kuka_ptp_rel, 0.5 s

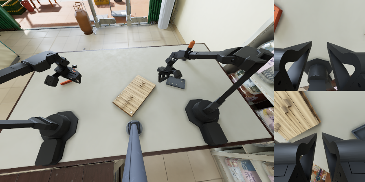R joints 29 10 114 30 66 -5, 311 -225 65, -32 35 -88, 24 -87 -44, 11. L joints 28 -14 120 0 74 -1, 302 342 149, 1 0 -100, -48 -88 -1, 34. Head -6 60. Camera -94 -7 652, 50 -5 -87, -10 -100 0

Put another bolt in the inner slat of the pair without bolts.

R: PTP_REL {A1 -19.45, A2 -0.40, A3 3.01, A4 -4.77, A5 10.81, A6 27.85}
L: GRIP(33.4)
